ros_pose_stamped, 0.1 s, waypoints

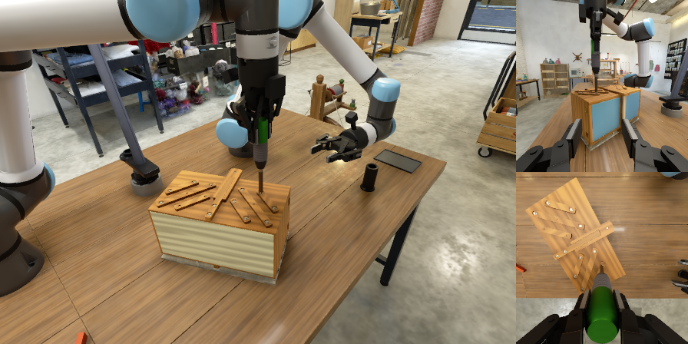R 468 89 345, 1 -1 -100, 0 100 -1, 31. L 487 327 190, -17 -98 1, -99 17 0, 55. Camera 854 -306 619, -58 58 -57, 72 70 -3
right_pose: {position: {x: 0.4681, y: 0.0890, z: 0.3447}, orientation: {x: 0.000, y: 1.000, z: -0.003, w: 0.005}}
right_gripper: {position: 0.0311}
left_pose: {position: {x: 0.4869, y: 0.3273, z: 0.1899}, orientation: {x: 0.453, y: -0.539, z: 0.457, w: 0.543}}
left_gripper: {position: 0.0550}

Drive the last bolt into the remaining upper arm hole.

right_pose: {position: {x: 0.4679, y: 0.0891, z: 0.3415}, orientation: {x: 0.001, y: 1.000, z: 0.002, w: 0.000}}
right_gripper: {position: 0.0212}
left_pose: {position: {x: 0.4867, y: 0.3270, z: 0.1902}, orientation: {x: 0.453, y: -0.539, z: 0.457, w: 0.543}}
left_gripper: {position: 0.0555}
